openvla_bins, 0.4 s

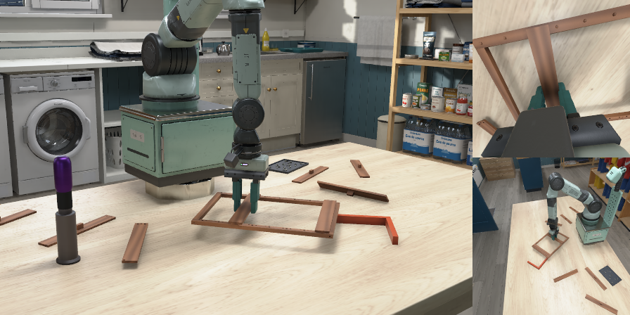R 22 114 1355, -2 97 24, 97 7 -22, 29. Camera 1243, 1 -97 -24

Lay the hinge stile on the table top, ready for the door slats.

124 130 134 129 108 123 1
